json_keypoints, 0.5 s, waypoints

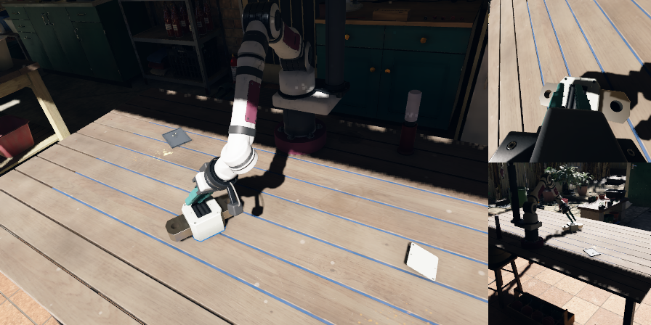R 450 -66 88, 1 -68 -73, -87 35 -34, 20. Camera 872 454 650, -63 -51 -59, -54 83 -14
{"arm": {"points": [448.8, 16.0, 175.5, 467.7, -72.5, 94.3, 433.0, -58.6, 80.7]}}

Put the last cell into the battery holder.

{"arm": {"points": [449.0, 16.7, 177.5, 467.8, -71.8, 96.3, 433.1, -57.8, 82.8]}}
